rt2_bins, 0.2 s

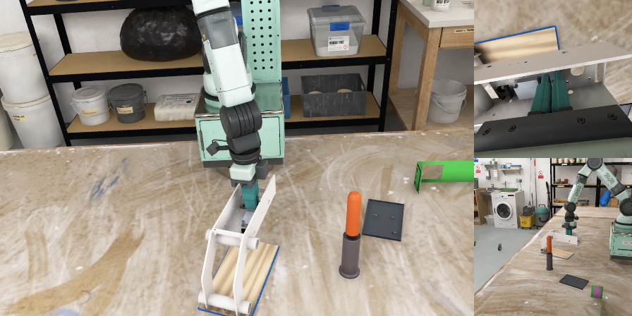R 392 37 910, 1 5 -100, -95 30 0, 6. Camera 1247 88 1579, -84 -8 -54, -4 100 -8

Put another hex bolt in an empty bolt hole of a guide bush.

0 128 128 127 128 128 128 255
